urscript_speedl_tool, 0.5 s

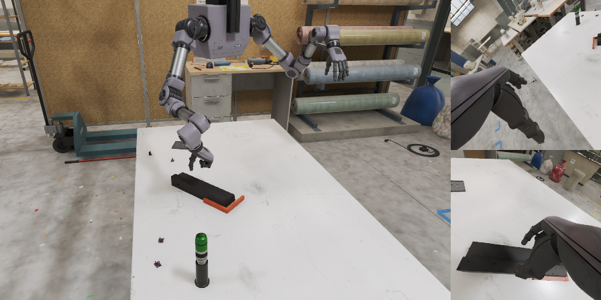R -107 695 1204, -27 96 12, 81 16 56, 29, tips 15 14 124, 23 73 126, 5 44 75, -11 40 66, -27 37 59. L 549 371 1598, 0 100 0, -18 0 98, 96, tips 15 12 123, 26 -105 124, 5 -106 125, -16 -106 122, -40 -102 103. Base. Camera 831, 1 45 89, 100 -2 0

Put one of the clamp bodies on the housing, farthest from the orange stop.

speedl(in_tool([0.007, -0.005, 0.005, 0.16, 0.37, 0.56]), a=5) # right
rq_move(240) # right
set_thumb([0.000, 0.029, 0.000]) # right
set_index([-0.001, -0.018, 0.000]) # right
set_middle([0.000, 0.000, 0.000]) # right
set_ring([0.000, 0.000, 0.000]) # right
set_little([0.000, 0.000, 0.000]) # right
speedl(in_tool([0.000, 0.000, 0.000, 0.00, 0.00, 0.00]), a=5) # left
rq_move(0) # left
set_thumb([0.000, 0.000, 0.000]) # left
set_index([0.000, 0.000, 0.000]) # left
set_middle([0.000, 0.000, 0.000]) # left
set_ring([0.000, 0.000, 0.000]) # left
set_little([0.000, 0.000, 0.000]) # left
set_base([0.000, 0.000, 0.000])
